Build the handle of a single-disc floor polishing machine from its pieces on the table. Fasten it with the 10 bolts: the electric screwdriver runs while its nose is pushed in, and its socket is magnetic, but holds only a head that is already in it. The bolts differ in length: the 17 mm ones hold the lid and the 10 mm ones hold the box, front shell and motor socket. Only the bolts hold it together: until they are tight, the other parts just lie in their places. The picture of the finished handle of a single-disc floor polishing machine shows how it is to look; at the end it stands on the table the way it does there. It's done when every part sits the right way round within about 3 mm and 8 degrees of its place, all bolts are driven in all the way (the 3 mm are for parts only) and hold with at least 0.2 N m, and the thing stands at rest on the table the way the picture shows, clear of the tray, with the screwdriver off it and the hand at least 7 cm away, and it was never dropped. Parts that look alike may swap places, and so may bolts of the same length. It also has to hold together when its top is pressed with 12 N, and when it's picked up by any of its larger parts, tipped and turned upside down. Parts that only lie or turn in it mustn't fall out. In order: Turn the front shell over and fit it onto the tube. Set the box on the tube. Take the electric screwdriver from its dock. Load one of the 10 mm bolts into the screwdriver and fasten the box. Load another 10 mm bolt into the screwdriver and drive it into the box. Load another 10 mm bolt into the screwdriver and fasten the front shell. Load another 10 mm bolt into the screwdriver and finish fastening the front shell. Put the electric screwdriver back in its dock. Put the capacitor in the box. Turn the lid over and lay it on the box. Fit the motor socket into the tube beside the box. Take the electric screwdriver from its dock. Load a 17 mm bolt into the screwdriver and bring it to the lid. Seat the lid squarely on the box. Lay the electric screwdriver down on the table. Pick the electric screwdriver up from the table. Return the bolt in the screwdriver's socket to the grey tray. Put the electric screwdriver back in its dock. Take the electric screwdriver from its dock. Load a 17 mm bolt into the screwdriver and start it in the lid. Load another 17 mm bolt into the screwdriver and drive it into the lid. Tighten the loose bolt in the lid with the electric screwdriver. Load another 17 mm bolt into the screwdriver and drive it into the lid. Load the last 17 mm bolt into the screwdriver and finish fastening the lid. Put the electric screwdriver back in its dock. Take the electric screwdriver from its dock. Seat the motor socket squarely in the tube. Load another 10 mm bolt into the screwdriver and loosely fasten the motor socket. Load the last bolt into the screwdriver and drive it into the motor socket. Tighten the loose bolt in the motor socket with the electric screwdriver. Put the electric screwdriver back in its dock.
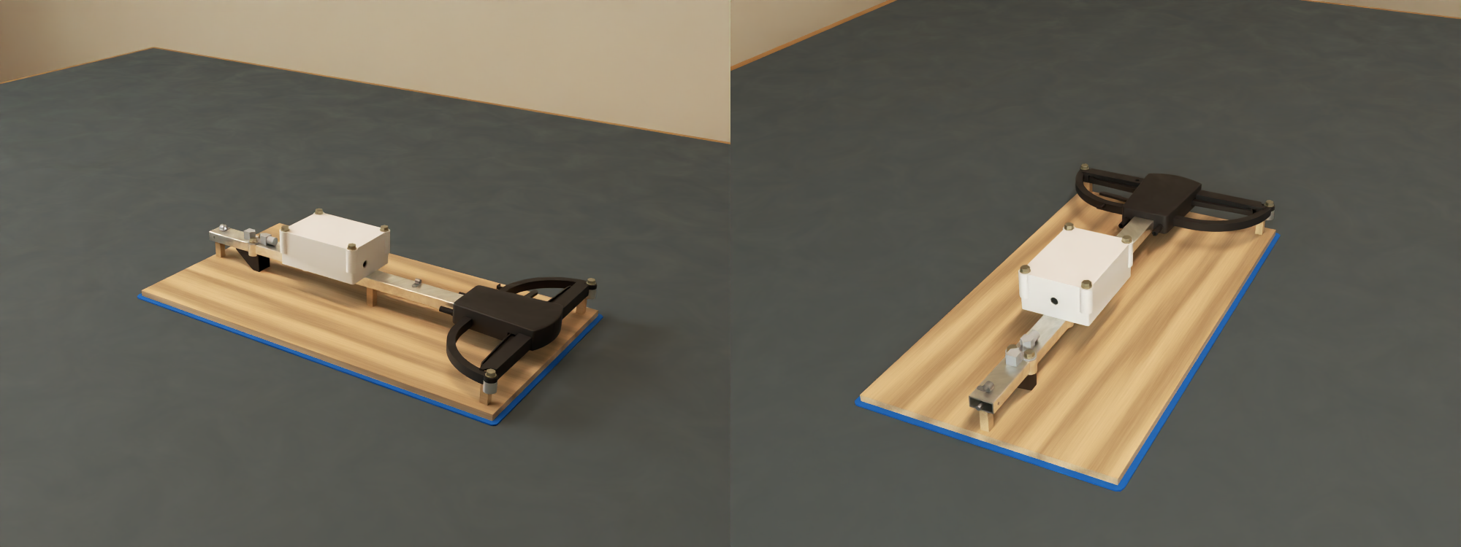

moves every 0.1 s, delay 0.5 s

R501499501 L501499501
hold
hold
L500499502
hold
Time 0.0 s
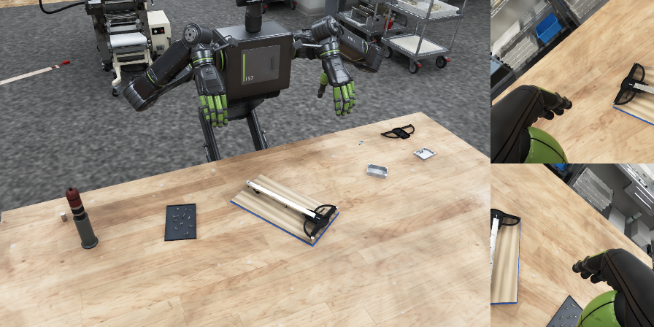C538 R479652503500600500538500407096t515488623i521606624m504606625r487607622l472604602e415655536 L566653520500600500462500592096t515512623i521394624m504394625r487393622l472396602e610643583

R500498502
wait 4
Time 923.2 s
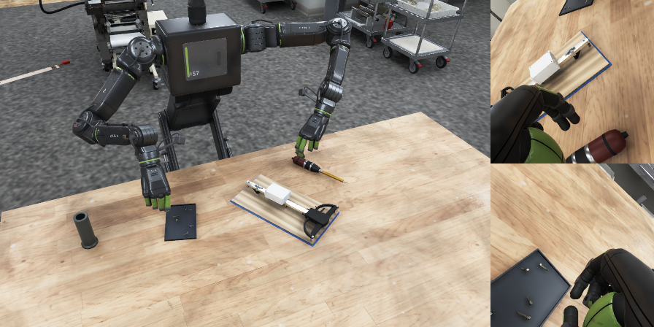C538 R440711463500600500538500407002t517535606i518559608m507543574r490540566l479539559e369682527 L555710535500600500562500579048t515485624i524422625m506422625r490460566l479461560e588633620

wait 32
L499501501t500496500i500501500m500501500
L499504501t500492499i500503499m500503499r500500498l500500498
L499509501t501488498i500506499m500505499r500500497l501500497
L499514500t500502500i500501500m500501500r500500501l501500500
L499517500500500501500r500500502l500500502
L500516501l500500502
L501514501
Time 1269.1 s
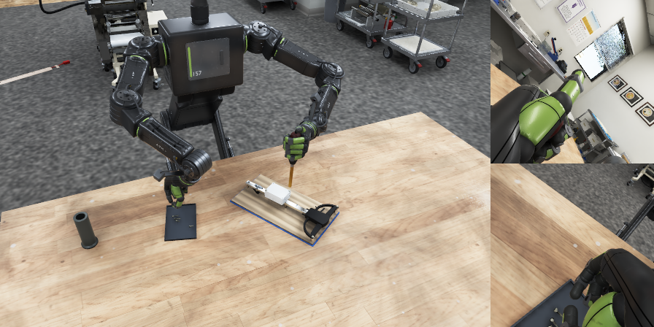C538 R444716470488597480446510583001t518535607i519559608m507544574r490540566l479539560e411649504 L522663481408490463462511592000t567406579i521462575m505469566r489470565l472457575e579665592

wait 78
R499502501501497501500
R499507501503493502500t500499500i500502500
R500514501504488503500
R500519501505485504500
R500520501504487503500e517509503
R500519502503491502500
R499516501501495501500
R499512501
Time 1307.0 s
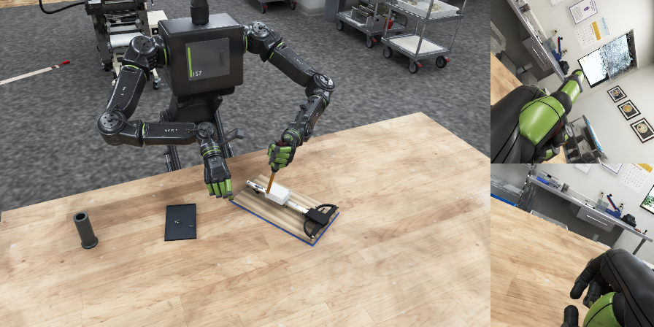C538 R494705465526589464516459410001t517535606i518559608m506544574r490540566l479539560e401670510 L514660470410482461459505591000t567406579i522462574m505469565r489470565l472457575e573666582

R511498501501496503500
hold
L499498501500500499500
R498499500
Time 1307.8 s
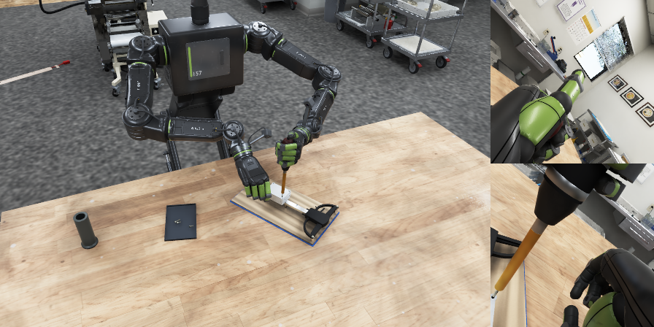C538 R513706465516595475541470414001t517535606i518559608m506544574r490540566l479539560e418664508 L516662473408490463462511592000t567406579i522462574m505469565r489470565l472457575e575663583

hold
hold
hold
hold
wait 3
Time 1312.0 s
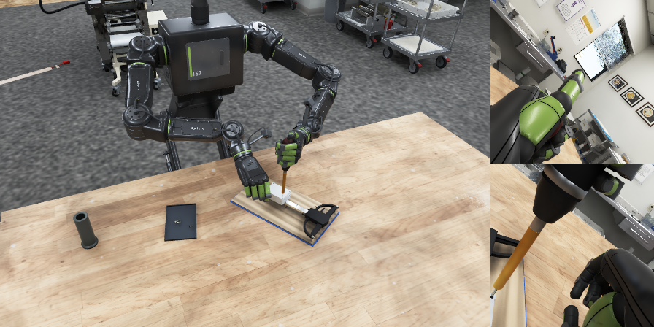C538 R513706465517595475541470414001t517535606i518559608m506544574r490540566l479539560e418664508 L516662473408490463462511592000t567406579i522462574m505469565r489470565l472457575e575663583

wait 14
L499500500
L499501500
L498502501
L498502501
L498502501
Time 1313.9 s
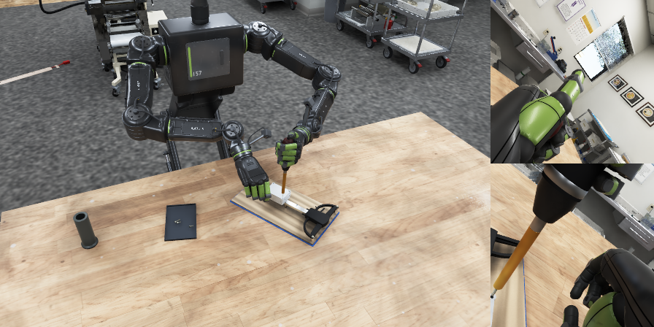C538 R513706465517595475541470414001t517535606i518559608m506544574r490540566l479539560e418664508 L516662473408490463462511592000t567406579i522462574m505469565r489470565l472457575e575663583

L498501501
hold
hold
hold
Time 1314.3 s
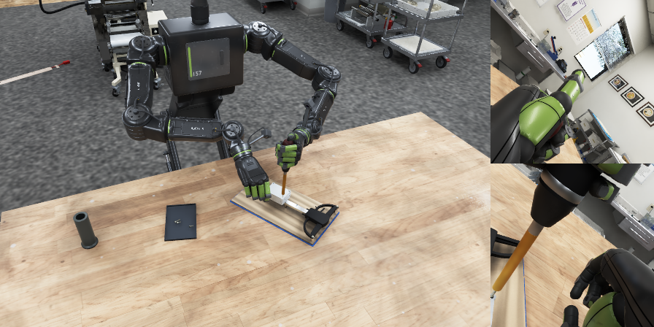C538 R513706465517595475541470414001t517535606i518559608m506544574r490540566l479539560e418664508 L516664472408490463462511592000t567406579i522462574m505469565r489470565l472457575e574664583

hold
hold
hold
hold
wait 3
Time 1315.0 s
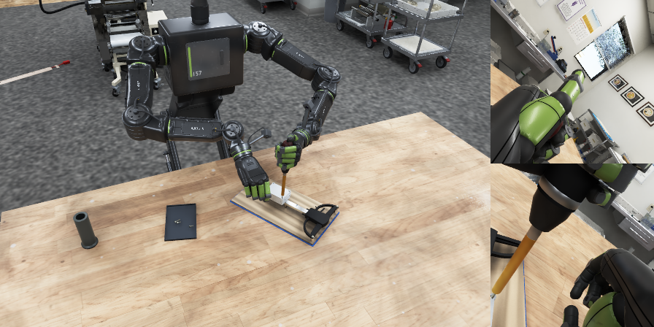C538 R513706465517595475541470414001t517535606i518559608m506544574r490540566l479539560e418664508 L516664472408490463462511592000t567406579i522462574m505469565r489470565l472457575e574664583

L499499501
L499505501
L499512501
L498514501
L499514501
Lm500498495
L500509500
hold
L501508500
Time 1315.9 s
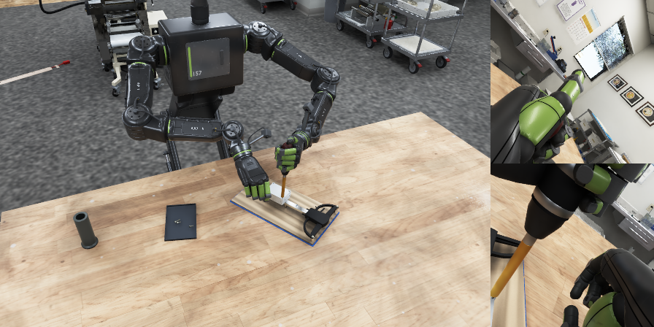C538 R513706465517595475541470414001t517535606i518559608m506544574r490540566l479539560e418664508 L516667473408490463462512592000t567406579i522462574m505469565r489470564l472457575e573666583

hold
hold
hold
R498499500
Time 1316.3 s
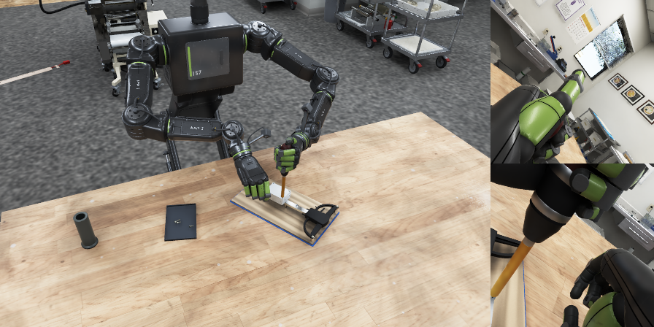C538 R513706465517595475541470414001t517535606i518559608m506544574r490540566l479539560e418664508 L515667473407491463462512592000t567406579i522462574m505469565r489470564l472457575e573665582

R495497500501502500500 L501507501
R488496499502504500500 L501506501
R477497498503508499500
R466499499505513499500
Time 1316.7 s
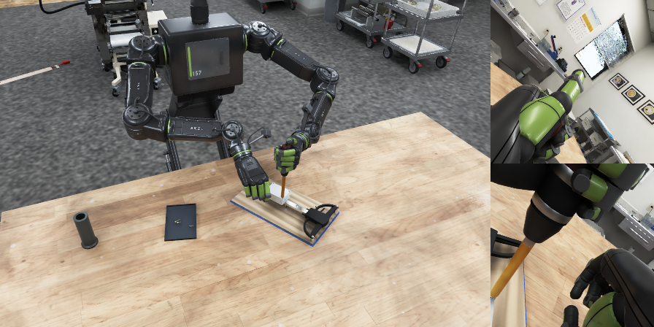C538 R513706465517595475541470414001t517535606i518559608m506544574r490540566l479539560e418664508 L515667472408491463462512592000t567406579i522462574m505469565r489470564l472457575e573665583

R457502501507519499500
R451504503508522499500t500504500i501495500e476502500
R449505503509523499500
R448506503509524500500i501495500
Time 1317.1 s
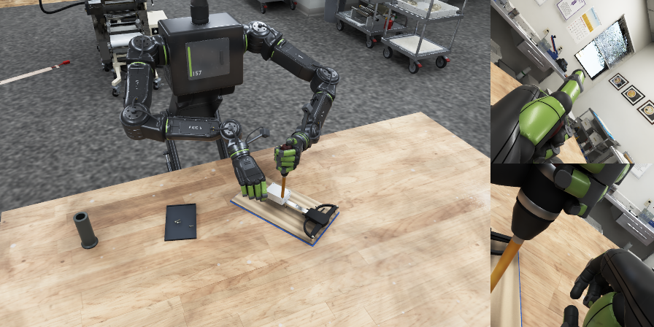C538 R508705465516596476535472410001t517535606i518559608m506544574r490540566l479539560e415664508 L516668472408491463462512592000t567406579i522462574m505469565r489470565l472457575e573665583

R448506503508524501500i500495500
R448506503507524501500t500501501e478500504
R447505503507524501500t500503501
R447504504507524502500t500504500
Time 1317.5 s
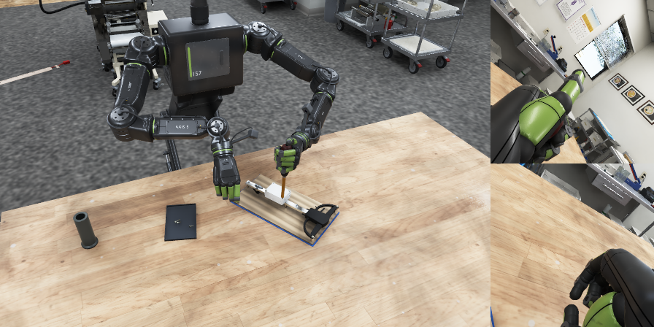C538 R488707465511598483506482402000t517538606i519556608m506544574r490540566l479539560e404666508 L515668473408491463462512592000t567406579i522462574m505469565r489470564l472457575e574666583

R450504505507524503500t500501498i500497498
R455505505507522503500t501503497i501495497m500500498r500500498l500500498
R464508503505518503500t501504497i501494496m500500497r500500497
R474511501504513502500i501495497m500500497r500500497l501500497
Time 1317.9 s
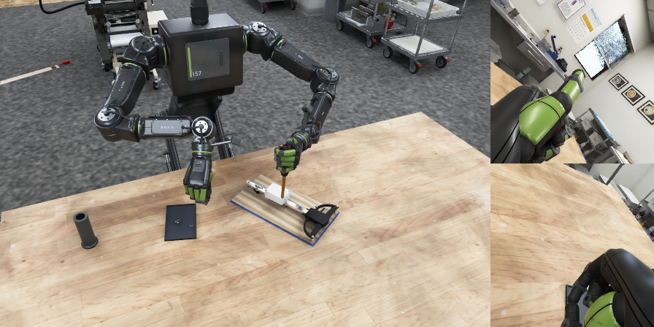C538 R465709467507599491471493405000t517539607i519552609m506544574r490540566l479539560e394666510 L516668472408491463462512592000t567406579i522462574m505469565r489470564l472457575e573666583

R487510500502507501500m500500497r500500497e496500501
R496507501m500500497r500500497l501501498
Rm500500497r500500497l500500498
R500500501m500500497r500500497l500500498
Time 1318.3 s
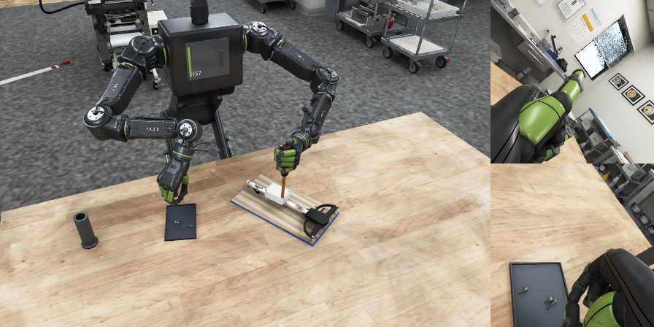C538 R445713468501600499441500419000t517540606i519551608m506544572r490540564l479539558e386668512 L515668472408491463462512592000t567406579i522462574m505469565r489470564l472457575e573666583

Rm500500497r500500497l500500498
Rm500500497r500501497l500501498
Rm500500497l500501498 L501505501
Rl500501498
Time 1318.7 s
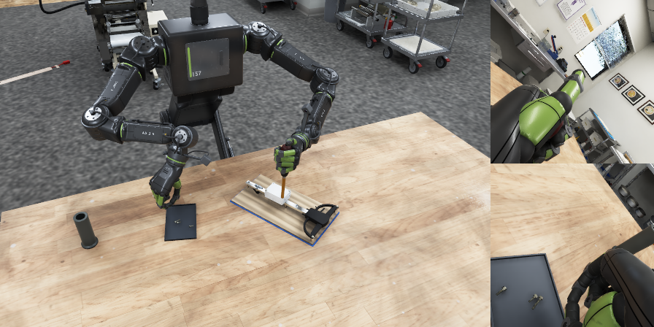C538 R442716468501600500438500422000t517540606i519551608m506544568r490540561l479540555e385668513 L515668472408491463462512592000t567406579i522462574m505469565r489470564l472457575e573666583

Rm500501498r500501499
Rl500501499 L500506501
Rr499501499
Rr499501499 L501505501
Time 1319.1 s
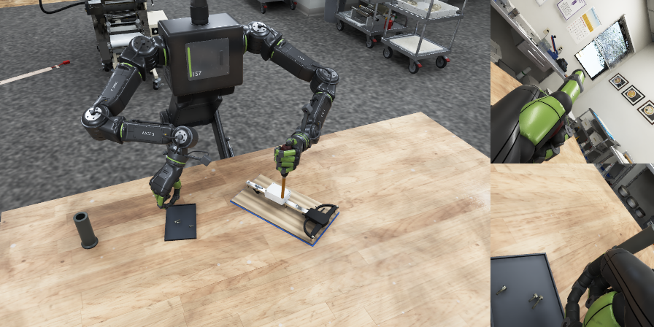C538 R442716468501600500438500422000t517540606i519551608m506544564r490541557l479541552e385668513 L516668472408491463462512592000t567406579i522462574m505469565r489470564l472457575e573666583

Rr500501499
Rr500501499 L501505501
hold
hold
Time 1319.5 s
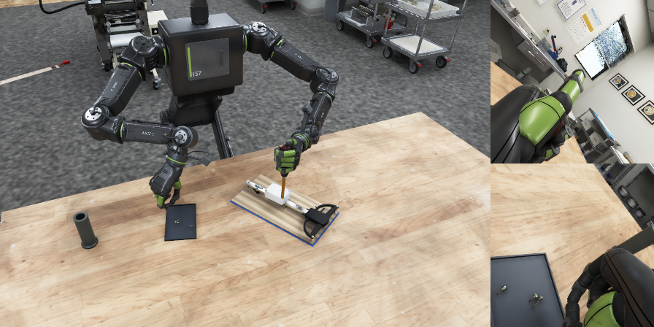C538 R442716468501600500438500421000t517540606i519551608m506545563r490542556l478542551e385668513 L515668472408491463462512592000t567406579i522462574m505469565r489470564l472457575e573666583

hold
hold
L501506501
hold
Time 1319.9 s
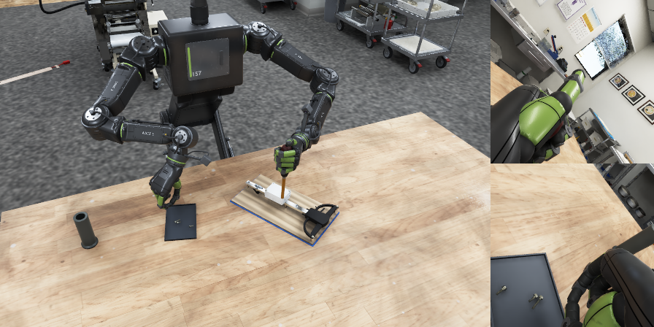C538 R442716468501600500438500421000t517540606i519551608m506545563r490543556l478542551e385668513 L515668472408491463462512592000t567406579i522462574m505469565r489470564l472457575e573666583

hold
hold
hold
hold
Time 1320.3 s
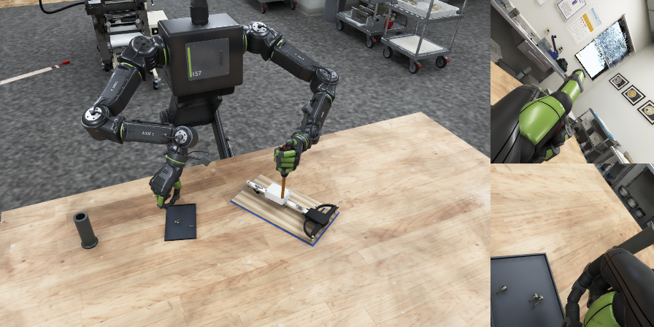C538 R442716468501600500438500421000t517540606i519551608m506545563r490543556l478542551e385668513 L516668472408491463462512592000t567406579i522462574m505469565r489470564l472457575e573666583

hold
hold
hold
hold
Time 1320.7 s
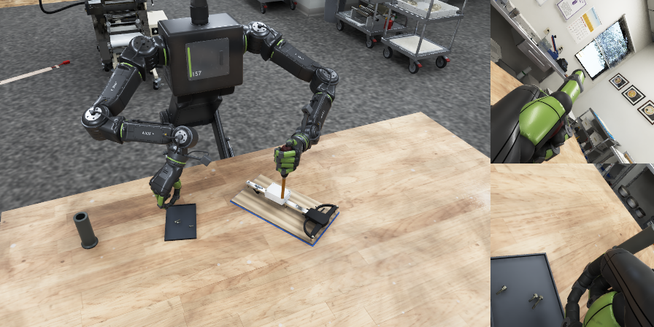C538 R442716468501600500438500421000t517540606i519551608m506545563r490543556l478542551e385668513 L515668472408491463462512592000t567406579i522462574m505469565r489470564l472457575e573666583

hold
hold
hold
hold
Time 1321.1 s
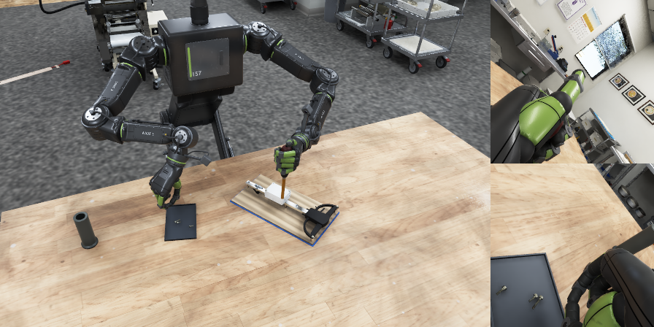C538 R442716468501600500438500421000t517540606i519551608m506545563r490543556l478542551e385668513 L516669472408491462462511592000t567406579i522462575m505469565r489470565l472456575e573666583

hold
hold
hold
hold
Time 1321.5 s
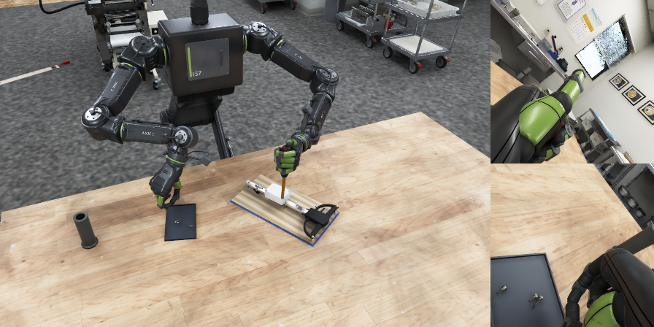C538 R442716468501600500438500421000t517540606i519551608m506545563r490543556l478542551e385668513 L515669472408491463462512592000t567406579i522462575m505469565r489470565l472457575e573666583

hold
L501498501
L501483501
L501479501
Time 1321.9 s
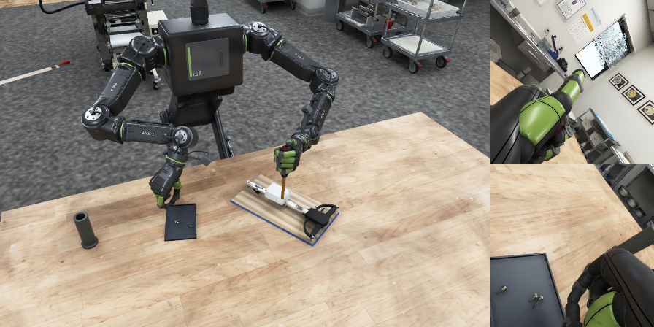C538 R442716468501600500438500421000t517540606i519551608m506545563r490543556l478542551e385668513 L515669472408491463462512592000t567406579i522462575m505469565r489470565l472457575e573666582

L500482502
hold
hold
hold
hold
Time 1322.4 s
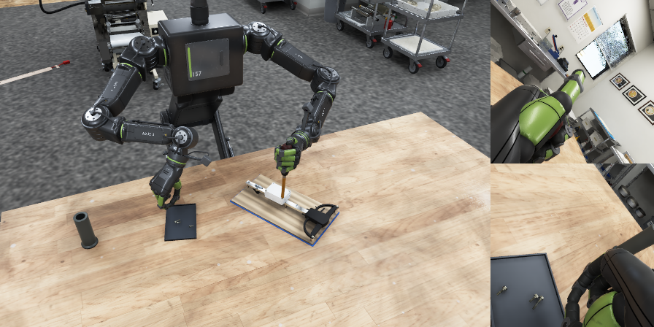C538 R443716468501600500438500421000t517540606i519551608m506545563r490543556l478542551e385668513 L516664472408490463462511592000t567406579i522462574m505469565r489470565l472457575e574664583

hold
hold
hold
hold
hold
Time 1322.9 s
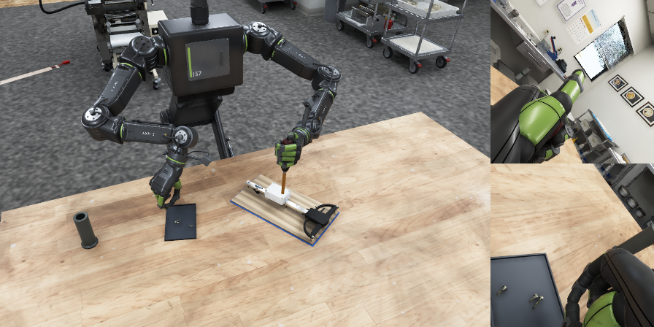C538 R442716468501600500438500421000t517540606i519551608m506545563r490543556l478542551e385668513 L516663472408490463462511592000t567406579i522462574m505469565r489470565l472457575e574664583

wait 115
Ri501495497
R500500500499504500500t501506497i501494496
R501503499497510499500
R504507498495520498500t501504498i501496497m500500501r500500501l500499501
R506511497492530497500t500498500i500503499m500498504r500497503
R507513496491535496500t500493501i499509500m500497508r500498506l501497505e532513498
R506514496491535495500t500491502i499510501m500499506r500499508l501498505e529503496
R505514497492529496500t500494501m500500504r500500507
R503515498494520496500t500497500i499503500m500500502l500500502e518505500
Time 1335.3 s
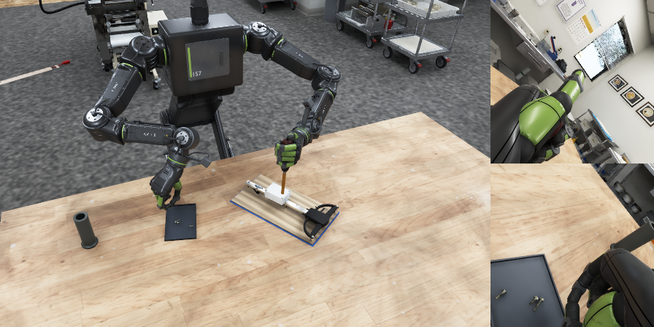C538 R443717467502600496426499432000t518540606i519551608m506545563r490543556l478542551e389671513 L516663472408490463462511592000t567406579i522462574m505469565r489470565l472457575e574664583

R502516500497511498500m500501504l500500502
R500514501
R500510501l500500502
R500504500
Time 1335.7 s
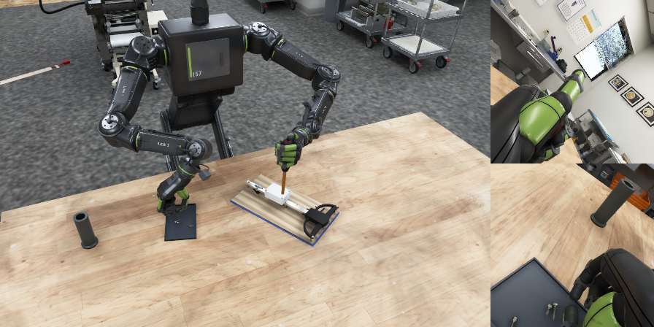C538 R446723465503599484404498471003t518533607i518560608m506543570r490540563l479539556e401674512 L516663472408490463462511592000t567406579i522462574m505469565r489470565l472457575e574664583

hold
hold
hold
hold
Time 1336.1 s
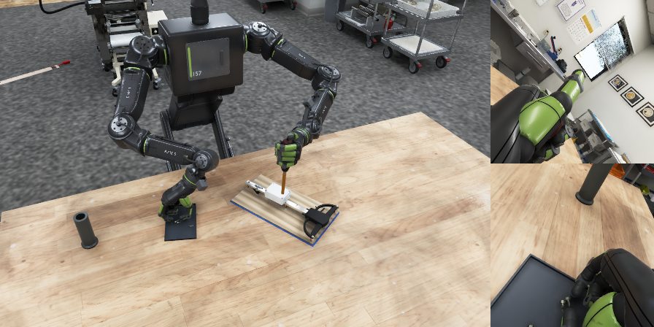C538 R446729464502598479401499485006t517532607i518562607m507543574r490540566l479539558e404676513 L516663472408490463462511592000t567406579i522462574m505469565r489470565l472457575e574664583

Ri500500501
hold
hold
R500502499t500501499
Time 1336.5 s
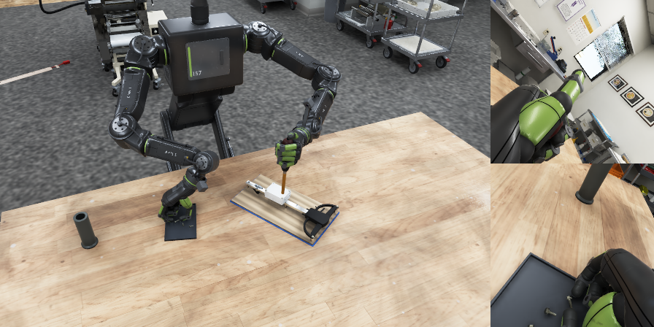C538 R446730464502598479401499485006t517532606i518562607m506544574r490540566l478539559e404677513 L516663472408490463462511592000t567406579i522462574m505469565r489470565l472457575e574664583

Rt500503499i500498499m500500499r500500499
Rt501505498i501495498m500500497r500500497l501500498
R499502500t501506498i501494498
R499499501500500500500m500500497r500500497l501501497
Rt500503499m500500497r500500497
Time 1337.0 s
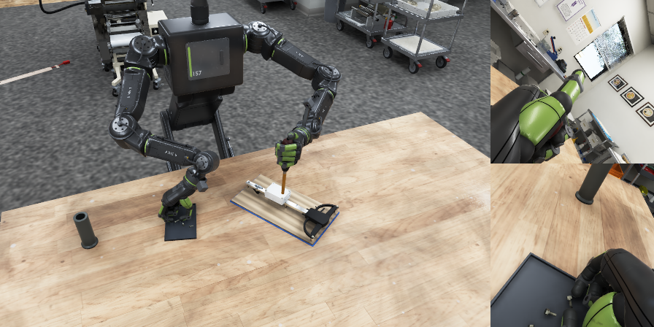C538 R447730464502598479401498485006t517532606i518562608m506544574r490540566l478539559e404676513 L516663472408490463462511592000t567406579i522462574m505469565r489470565l472457575e574664583

Rt500502500i500498500m500500497r500500497l500500498
Rm500500497r500500497l500500498
Rt500501500m500500497r500500497l500500498
hold
